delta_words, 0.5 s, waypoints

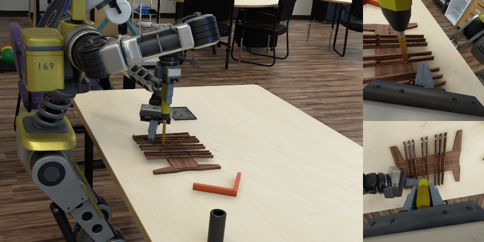R -13 533 1660, 0 100 -1, 37 -1 -93, 31. L -60 685 1686, -11 61 -78, -99 0 14, 0. Base. Camera 1481, 2 34 94, 100 -7 0

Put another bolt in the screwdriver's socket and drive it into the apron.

R up 4 tipaway 0 close 10 L down 4 away 1 tipaway 0 open 1 B499500500
